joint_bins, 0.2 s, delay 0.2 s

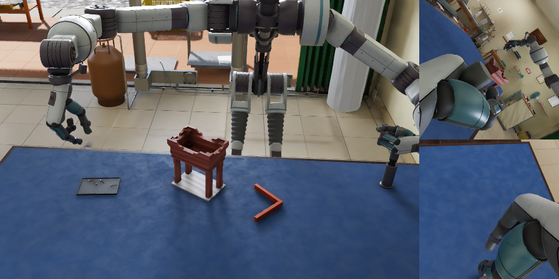R joints 127 65 -93 72 90 -83 48, 785 -577 1085, -24 40 -88, 72 -53 -44, 8, tips 22 38 153, 23 79 155, 9 55 93. L joints 29 60 -6 88 149 -92 -4, 500 402 964, -65 -76 -1, -76 65 2, 0, tips 47 -77 127, 30 -51 82, 8 -49 81. Torso joints 440. Base. Camera 1868 -99 1803, -83 -6 -55, -8 100 0

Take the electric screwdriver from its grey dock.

128 128 128 128 128 128 128 17 128 128 128 128 128 128 128 128 128 127 127 140 135 128 128 141 0 128 128 128 128 127 128 128 127 128 129 128 128 128
